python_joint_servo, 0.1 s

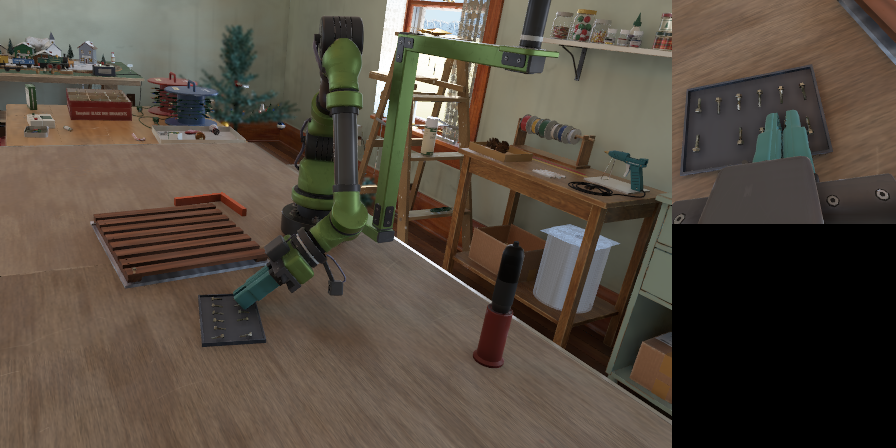R joints -62 38 8 122 -99 64 137, 285 283 21, 74 -19 -65, -24 -97 0, 6. Camera 584 1042 476, -49 -80 -36, -87 48 11
arm.servo_j([-1.085, 0.667, 0.133, 2.121, -1.736, 1.110, 2.386])
arm.gripper.move(0.006)

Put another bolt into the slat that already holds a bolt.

arm.servo_j([-1.054, 0.640, 0.160, 2.126, -1.726, 1.113, 2.352])
arm.gripper.move(0.000)
